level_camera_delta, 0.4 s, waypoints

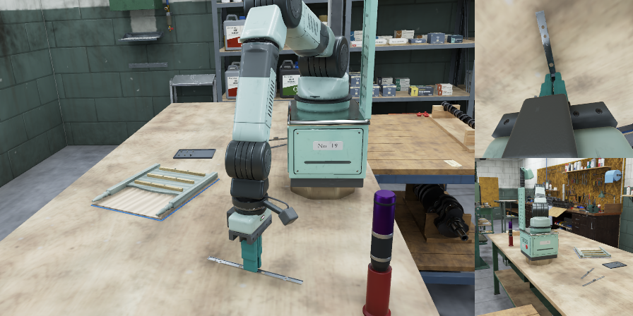R 7 492 751, 0 100 0, 47 0 88, 7. Camera 1284, -2 33 94, 100 5 0

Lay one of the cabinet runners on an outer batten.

R470458553500500500498
